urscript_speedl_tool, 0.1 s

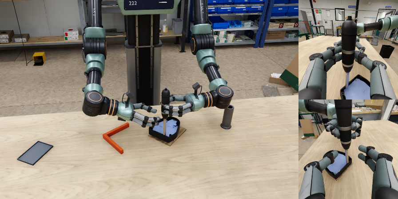R 21 577 823, 95 30 11, 12 -1 -99, 50, tips 0 -34 146, 12 33 147, -12 33 147. L 65 540 835, -97 3 -23, -23 0 97, 24, tips 0 21 145, 12 -21 145, -12 -20 146. Base. Camera 720, 0 52 85, 100 0 0

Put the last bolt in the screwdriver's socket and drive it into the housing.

speedl(in_tool([0.140, -0.017, -0.040, -0.04, 0.81, 0.03]), a=5) # right
rq_move(150) # right
set_thumb([0.000, 0.000, 0.000]) # right
set_index([0.000, 0.000, 0.000]) # right
set_middle([0.000, 0.000, 0.000]) # right
speedl(in_tool([-0.007, -0.001, 0.000, 0.00, 0.00, 0.00]), a=5) # left
rq_move(236) # left
set_thumb([0.000, 0.000, 0.000]) # left
set_index([0.000, 0.000, 0.000]) # left
set_middle([0.000, 0.000, 0.000]) # left
set_base([0.000, 0.000, 0.00])
